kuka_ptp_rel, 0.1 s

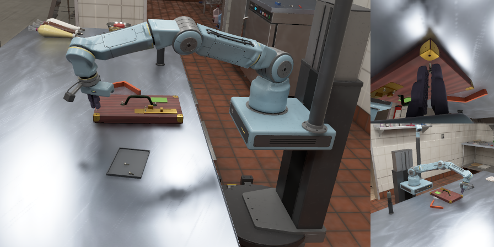R joints -22 67 -24 42 -19 101 93, 716 141 67, -14 -20 -97, 90 -44 -4, 6. Torso joints 432. Base. Camera 579 1364 586, -13 -89 -43, -99 11 7

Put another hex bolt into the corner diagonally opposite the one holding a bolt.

PTP_REL {A1 -0.02, A2 -0.05, A3 0.00, A4 0.15, A5 0.05, A6 -0.13, A7 0.04}
GRIP(0.0)
